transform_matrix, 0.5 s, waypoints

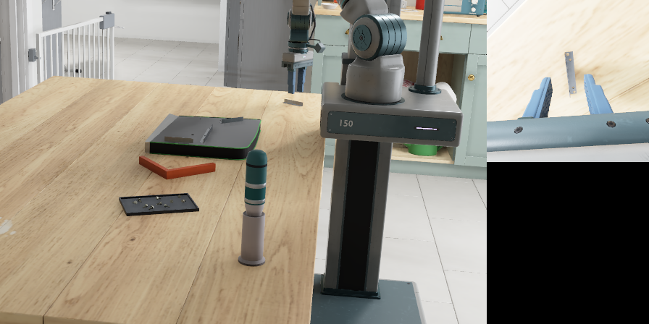R -405 -213 52, 1 1 -100, 84 -54 1, 40. Base. Camera 2161 -148 581, -95 -8 -29, -10 99 4
matrix: 0.541 0.841 0.010 -0.405 0.841 -0.541 0.005 -0.213 0.010 0.005 -1.000 0.052; gripper: 0.040
base: 0.000 0.000 0.000

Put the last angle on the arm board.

matrix: 0.547 0.837 -0.002 -0.405 0.837 -0.547 0.003 -0.213 0.001 -0.003 -1.000 0.046
